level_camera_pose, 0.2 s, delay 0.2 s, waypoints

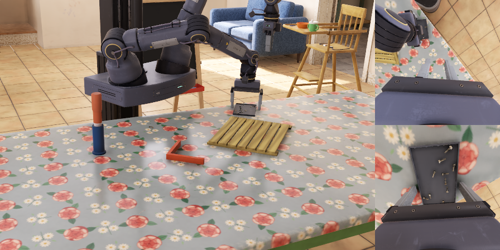R 276 673 2015, 0 100 0, -98 0 18, 110. L 373 425 2101, 0 100 0, 35 0 94, 37. Base. Camera 1446, 1 36 93, 100 -2 0
R569668754500600500402500518110 L593606775500600500535500594037 B500500500

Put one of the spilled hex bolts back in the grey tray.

R569666754500600500402500518110 L593604775500600500537500593040
